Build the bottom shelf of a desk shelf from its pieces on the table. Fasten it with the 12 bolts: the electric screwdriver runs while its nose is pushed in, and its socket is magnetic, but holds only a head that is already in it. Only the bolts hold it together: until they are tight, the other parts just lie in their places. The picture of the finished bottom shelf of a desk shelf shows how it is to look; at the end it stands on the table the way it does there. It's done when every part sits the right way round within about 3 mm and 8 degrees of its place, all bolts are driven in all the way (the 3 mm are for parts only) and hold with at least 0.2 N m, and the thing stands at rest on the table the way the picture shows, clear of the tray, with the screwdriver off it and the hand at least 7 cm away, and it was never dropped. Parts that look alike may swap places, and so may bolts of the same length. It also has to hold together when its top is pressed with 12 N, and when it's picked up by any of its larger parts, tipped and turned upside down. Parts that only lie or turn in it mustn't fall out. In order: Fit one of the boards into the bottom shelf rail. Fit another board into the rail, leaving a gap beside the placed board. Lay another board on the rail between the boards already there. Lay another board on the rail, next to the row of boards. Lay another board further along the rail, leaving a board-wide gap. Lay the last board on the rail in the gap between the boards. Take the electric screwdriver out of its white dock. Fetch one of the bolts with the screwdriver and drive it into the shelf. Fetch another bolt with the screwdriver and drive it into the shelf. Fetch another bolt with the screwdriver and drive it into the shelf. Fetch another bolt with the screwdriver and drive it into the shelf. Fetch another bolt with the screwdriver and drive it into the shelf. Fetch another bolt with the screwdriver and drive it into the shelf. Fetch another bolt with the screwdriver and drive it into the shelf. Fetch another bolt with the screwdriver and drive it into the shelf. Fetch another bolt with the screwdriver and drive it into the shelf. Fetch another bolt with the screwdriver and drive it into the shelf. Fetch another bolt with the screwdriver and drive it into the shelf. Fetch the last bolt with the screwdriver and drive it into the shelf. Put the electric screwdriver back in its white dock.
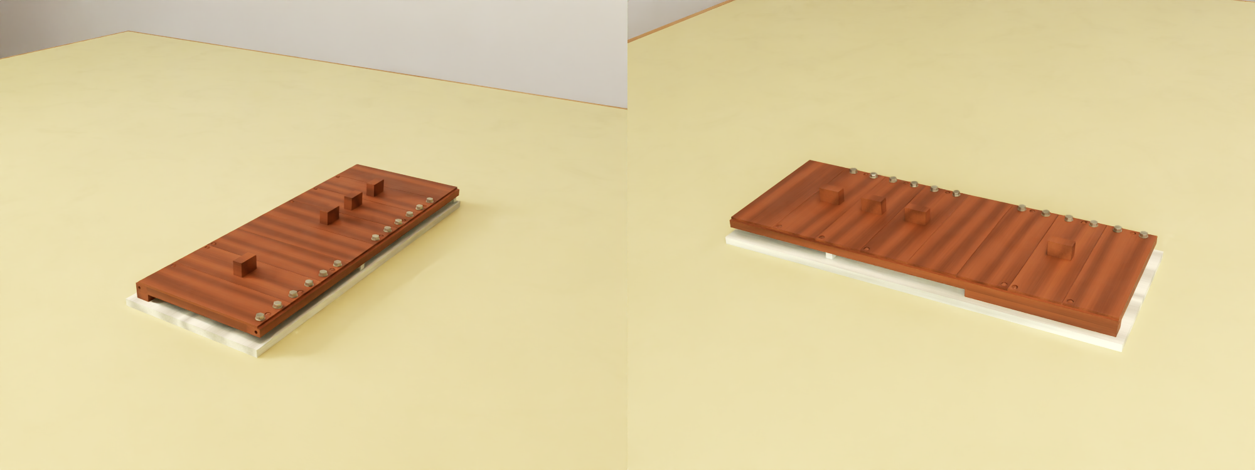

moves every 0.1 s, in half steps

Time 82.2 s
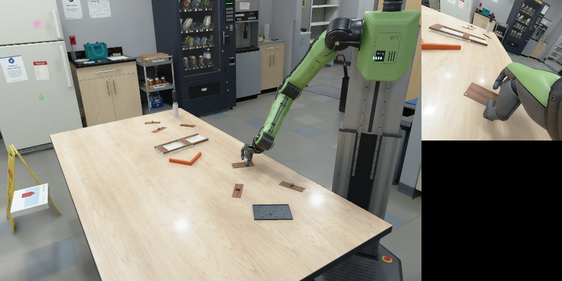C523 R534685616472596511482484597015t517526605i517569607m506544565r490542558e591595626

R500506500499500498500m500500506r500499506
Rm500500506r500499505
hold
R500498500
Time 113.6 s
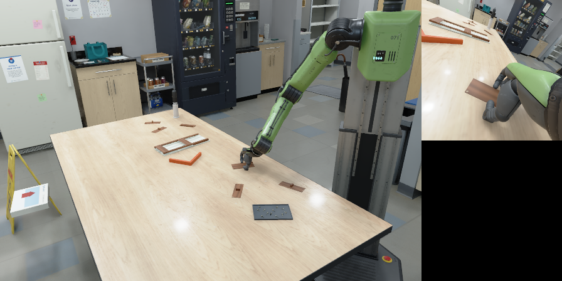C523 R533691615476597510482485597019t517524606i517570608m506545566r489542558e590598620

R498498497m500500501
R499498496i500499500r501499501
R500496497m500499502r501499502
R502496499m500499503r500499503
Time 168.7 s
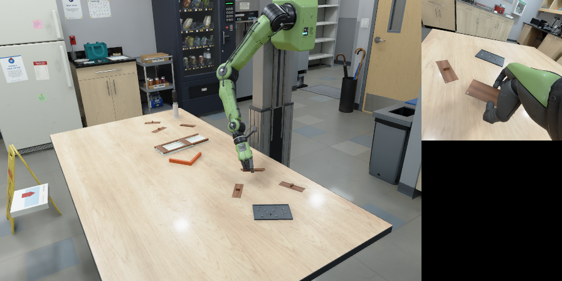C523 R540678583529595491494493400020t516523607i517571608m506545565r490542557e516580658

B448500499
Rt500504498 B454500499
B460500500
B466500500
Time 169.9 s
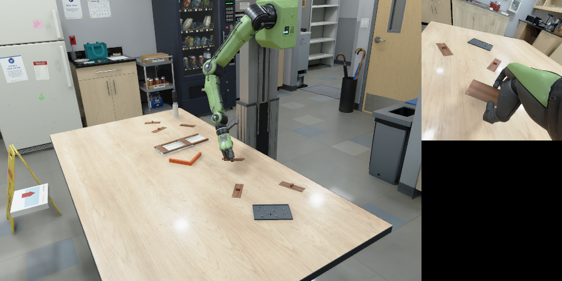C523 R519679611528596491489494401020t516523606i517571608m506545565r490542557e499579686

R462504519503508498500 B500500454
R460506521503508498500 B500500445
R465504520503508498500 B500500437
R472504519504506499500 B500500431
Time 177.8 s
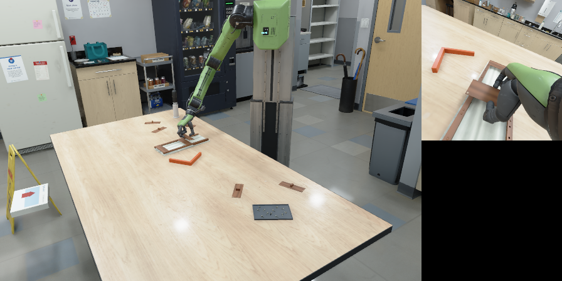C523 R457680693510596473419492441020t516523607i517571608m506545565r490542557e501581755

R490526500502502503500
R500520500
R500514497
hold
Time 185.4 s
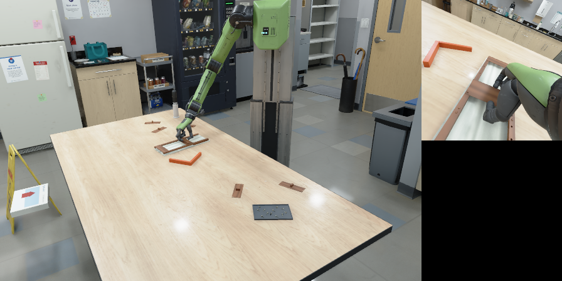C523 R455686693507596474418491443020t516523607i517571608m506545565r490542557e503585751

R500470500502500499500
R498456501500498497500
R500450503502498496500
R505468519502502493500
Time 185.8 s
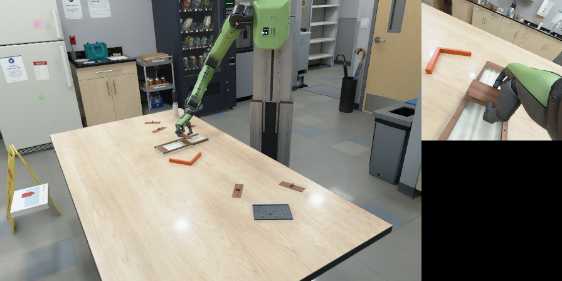C523 R454679693509596475419493442020t516523607i517571608m506545565r490542557e499579758

R508492539501506492500
R502502564501512489500
R494500581503516485500
R492498590503518485500
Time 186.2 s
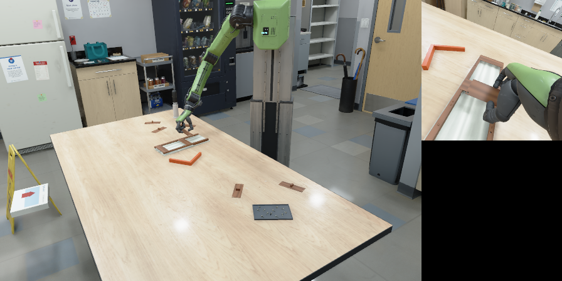C523 R455676705515596476414501449020t516523607i517571608m506545565r490542557e497573764

R490496589503520485500
R492496575503518488500
R493496556504512492500
R496498531502506496500
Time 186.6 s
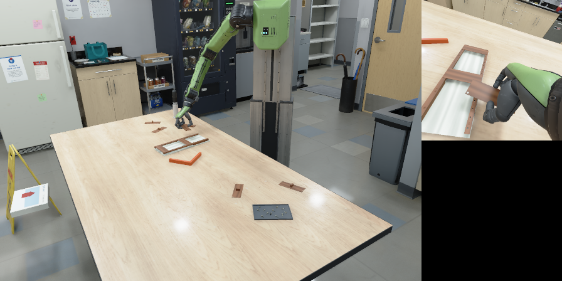C523 R453676721521595476409510459020t516523607i517571608m506545565r490542557e495567768

R499498511502504499500
hold
hold
hold
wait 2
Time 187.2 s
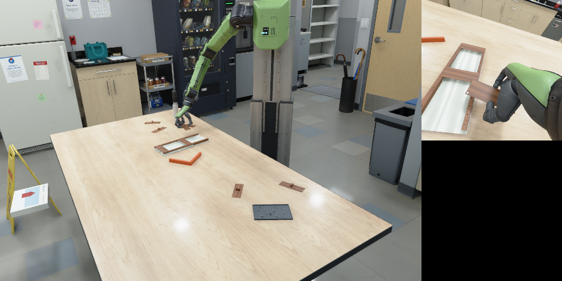C523 R453676722521595476409511461020t516523607i517571608m506545565r490542557e495566769

B500500503
R501498489498498501500 B500500515
R504496469498494504500 B500500534
R507494447498490507500 B500500550
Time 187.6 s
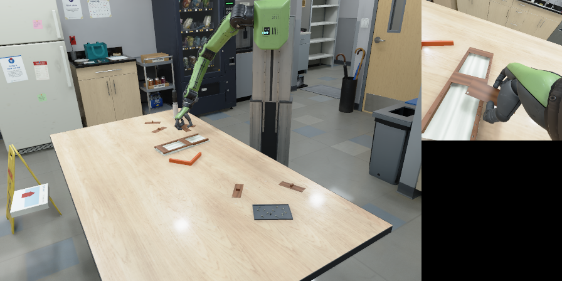C523 R453675714522595477411510455020t516523607i517571608m506545565r490542557e493567764

R512492440498488507500 B500500558
R511494456499492506500 B500500556
R506498485 B500500546
R498502517500502497500 B500500528
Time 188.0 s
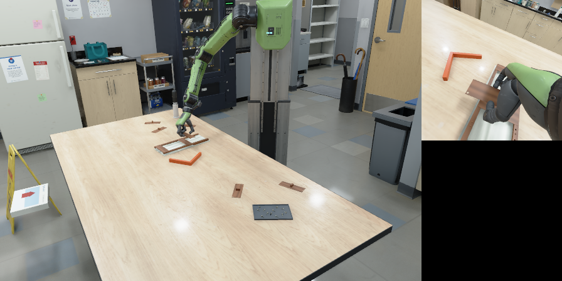C523 R459674684523595481423506436020t516523607i517571608m506545565r490542557e488569748

R486504544501508494500
R477506556502510493500
R481506548504510495500
R489504529
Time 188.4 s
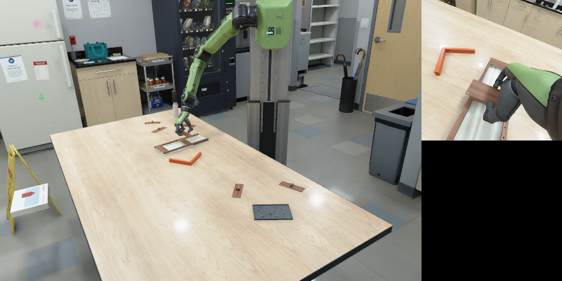C523 R456676693526595481420511441020t516523607i517571608m506545565r490542557e486567748

hold
R500500503
R500500500
hold
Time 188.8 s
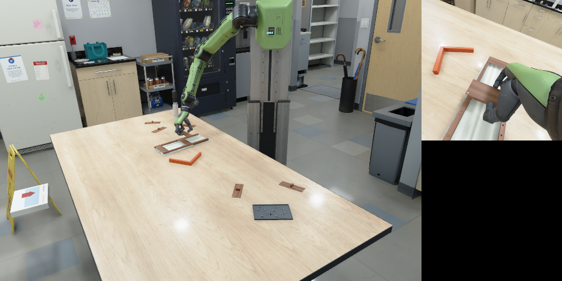C523 R455676694526595481420511441020t516523607i517571608m506545565r490542557e486567748

hold
hold
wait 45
Rt501504498
hold
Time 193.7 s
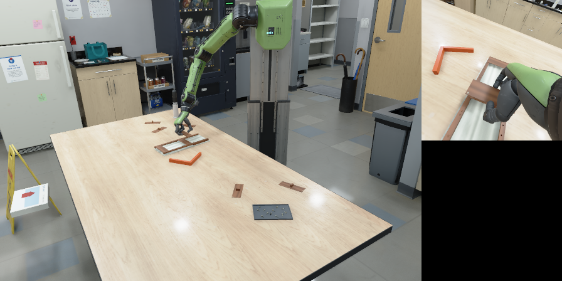C523 R455676694526595482420511441020t516523606i517571608m506545565r490542557e486567748

hold
hold
hold
R506510505497498500500
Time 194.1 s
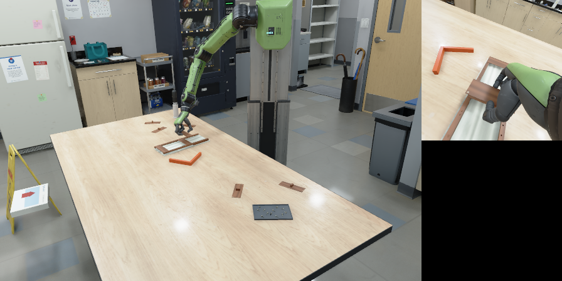C523 R455676694526595482420511441020t517523606i517571608m506545565r490542557e486567748

R514526512494498499500
R513534510493498501500
R508530504497500502500
R503522500500500503500
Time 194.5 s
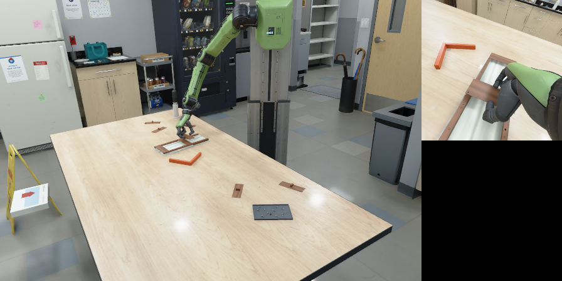C523 R458681696526594478420508440020t517523606i517571608m506545565r490542557e491573747

R502516499500500503500
R500510500
R500504500
hold
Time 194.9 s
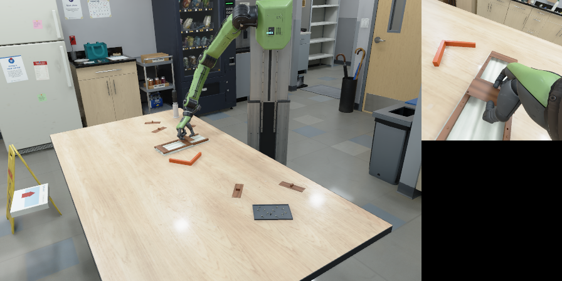C523 R458684696525594478420507440020t517523606i517571608m506545565r490542557e493575745

hold
hold
Rt500503499
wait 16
Ri501496498
hold
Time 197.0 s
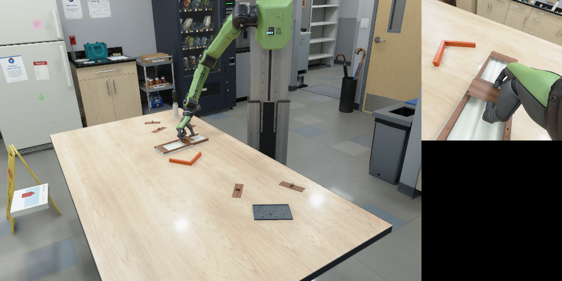C523 R458684696525594478420507440020t517523606i517571607m506545565r490542557e493575745

hold
Ri500497499
hold
hold
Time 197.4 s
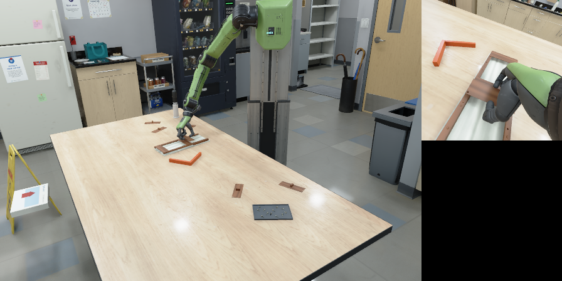C523 R458684696525594478420507440020t517523606i517571607m506545565r490542557e493575745

Rt499504499
hold
hold
hold
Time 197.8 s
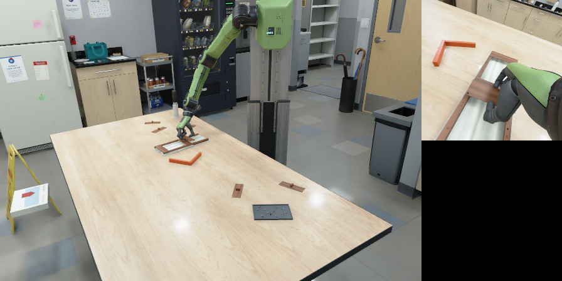C523 R458684696525594478420507440020t515523607i517571607m506545565r490542557e493575745

Rt501504499
hold
hold
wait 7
Rt501504498
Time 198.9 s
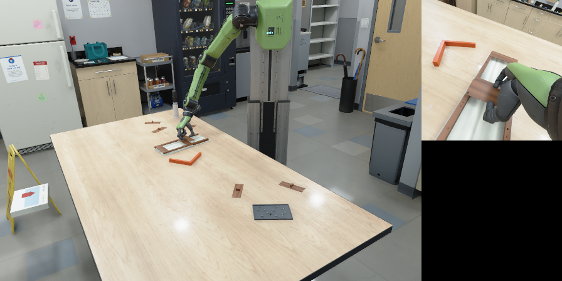C523 R458684696525594478420507440020t516523607i517571607m506545565r490542557e493575745

hold
Ri500497500
hold
hold
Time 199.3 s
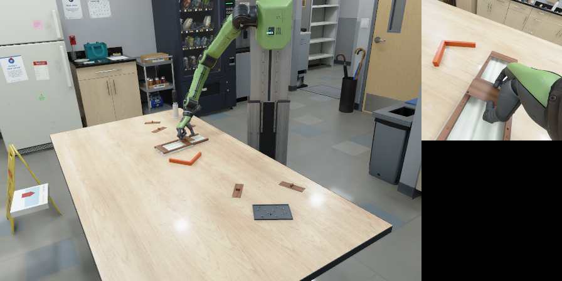C523 R458684696525594478420507440020t517523606i517571607m506545565r490542557e493575745

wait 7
Rt500503499
hold
Ri501496499
hold
hold
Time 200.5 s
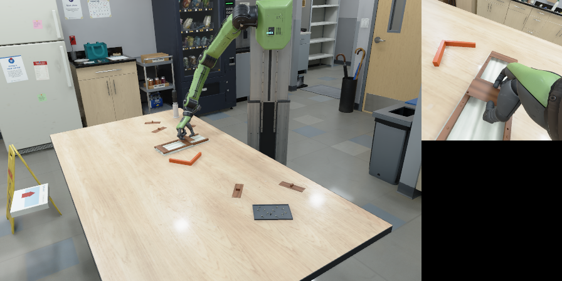C523 R458684696525594478420507440020t516523606i517571608m506545565r490542557e493575745

hold
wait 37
R500498500
R500490500502500499500
R500480500
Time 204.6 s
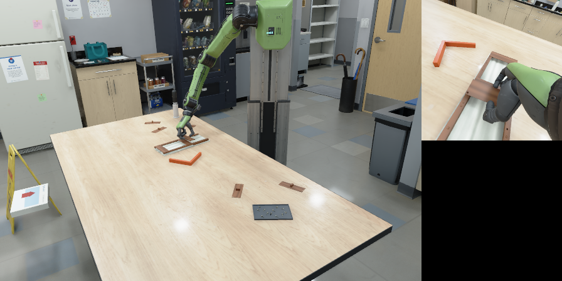C523 R458683696525594479420508440020t516523606i517571608m506545565r490542557e492574746

R500474500502498496500
R506474495500496497500
R517486479500494500500
R529496459498490504500
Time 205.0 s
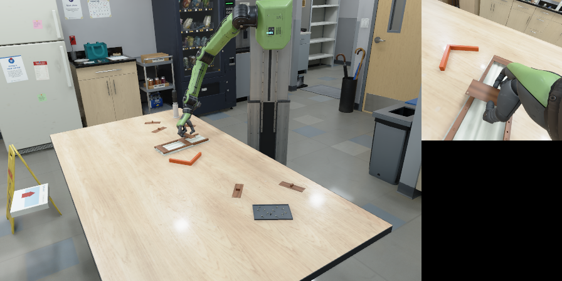C523 R460679693526594480422508437020t516523606i517571608m506545565r490542557e490570748

R536498436495486506500
R537494423492484509500
R530492431493486508500
R520494451495490506500
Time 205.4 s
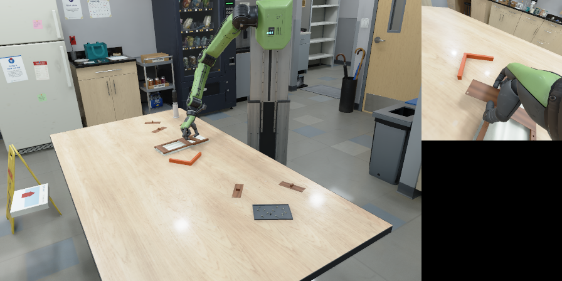C523 R466678679523595478429502430020t516523606i517571608m506545565r490542557e492574746

R510496477
R505500494498498501500
R500500500
R500500500
hold
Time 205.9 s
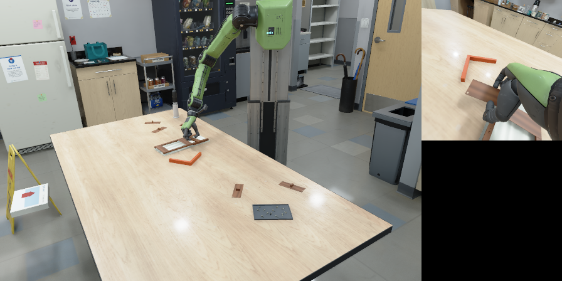C523 R467678677523595478430500428020t516523606i517571608m506545565r490542557e493575745

Rt501503499
hold
R500500503 B500500495
R494500512502502499500 B500500481
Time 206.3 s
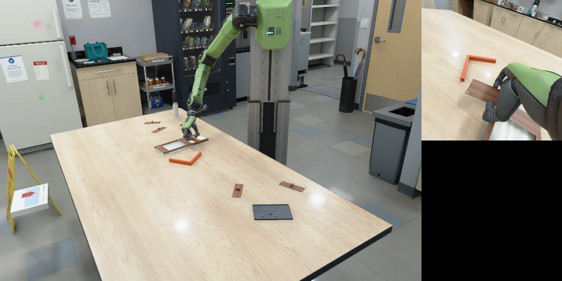C523 R467678678523595478429500429020t517523606i517571607m506545565r490542557e493575745

R483504531502506496500 B500500462
R478506547504510495500 B500500449
R482506549504510495500 B500500447
R492504529 B500500457
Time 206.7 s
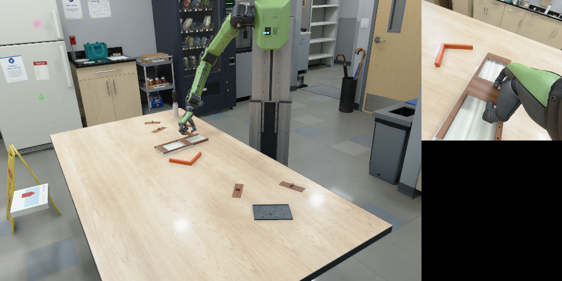C523 R459679704522595476417505445020t517523606i517571607m506545565r490542557e496572758

R504500492498498501500 B500500475
R511494459498494504500
R513492445498492507500
R511494456499492506500
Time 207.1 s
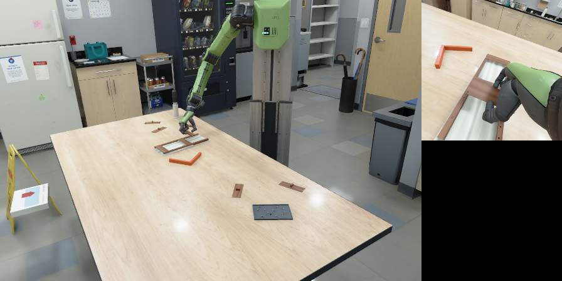C523 R461678700519595474418501443020t517523606i517571607m506545565r490542557e498574761

R509496475500494503500
R504498492
R502500499
R500500500500500500500
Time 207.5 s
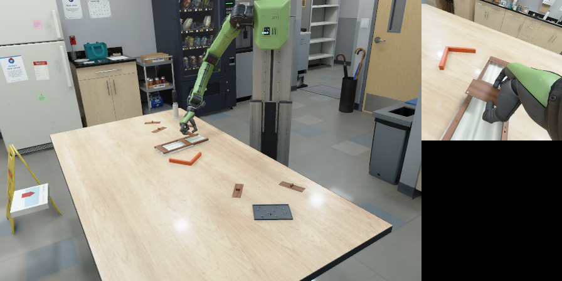C523 R462678698519595474419500442020t517523606i517571607m506545565r490542557e498575761

hold
hold
hold
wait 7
Rt500504499
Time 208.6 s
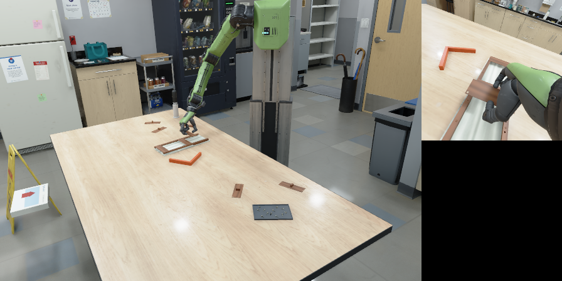C523 R462678698519595475419500442020t517523606i517571607m506545565r490542557e498574761

hold
hold
hold
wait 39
R502510499500500503500
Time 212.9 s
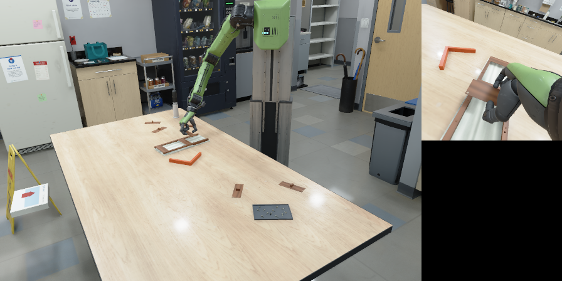C523 R462678698519595475419500442020t517523606i517571607m506545565r490542557e498574761

R500524500501498504500
R500530500501500504500
R500528500500500503500
R499522498500500503500
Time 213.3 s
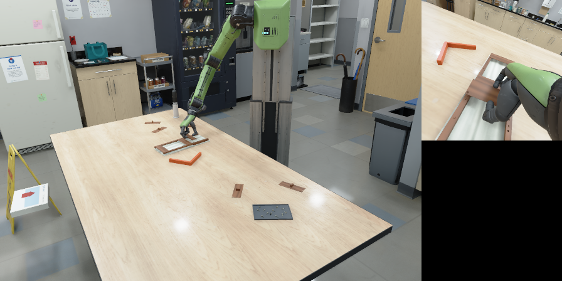C523 R461683698516595474419498441020t517523607i517571607m506545565r490542557e501579757

R500516497
R500510500501500502500
hold
hold
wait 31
